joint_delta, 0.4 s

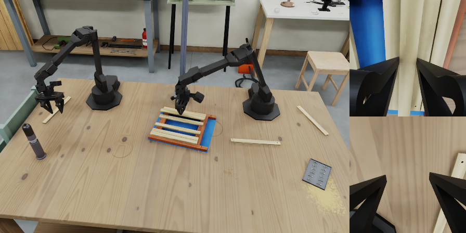R joints -46 -4 124 11 65 133, 285 -650 83, 7 17 -98, -6 -98 -17, 56. L joints 73 28 81 -1 71 -28, 203 15 61, 1 0 -100, -98 20 -1, 21. Camera 1300 84 1005, -74 -7 -66, -10 100 0

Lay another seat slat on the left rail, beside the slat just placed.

R442554472405441561499 L500500500500500500496
